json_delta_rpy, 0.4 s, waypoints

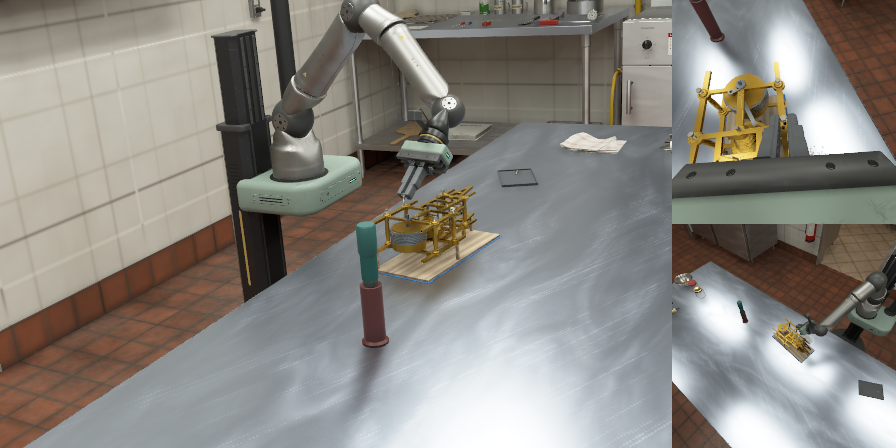R 535 -312 899, -15 -75 -64, -98 19 0, 8. Base. Camera 1361 -1894 1443, -51 80 -32, 85 51 -9

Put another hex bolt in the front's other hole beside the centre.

{"arm": {"position": {"x": 0.6, "y": 1.1, "z": -2.3}, "rotation": {"roll": 0.0, "pitch": 0.0, "yaw": 0.2}, "grip": 0.05}}
